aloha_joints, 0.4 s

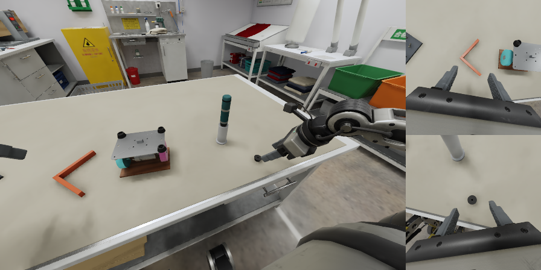R joints 90 110 -98 138 -99 57 6, 318 -350 68, 43 19 -88, 40 -92 0, 70. L joints 114 78 -95 123 -90 79 31, 429 298 200, 46 -12 -88, -26 -97 0, 69. Torso joints 290. Base. Head -21 42. Camera 118 -30 411, 70 -26 -67, -35 -94 0
[1.988, 1.365, -1.657, 2.138, -1.575, 1.372, 0.533, 0.63, 1.568, 1.914, -1.706, 2.413, -1.727, 0.993, 0.108, 0.63, 0.290, 0.000, 0.000, 0.000, -0.361, 0.729]

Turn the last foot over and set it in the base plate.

[1.987, 1.364, -1.657, 2.138, -1.575, 1.371, 0.534, 0.63, 1.558, 1.900, -1.721, 2.409, -1.749, 0.975, 0.122, 0.54, 0.290, 0.000, 0.000, 0.000, -0.360, 0.728]
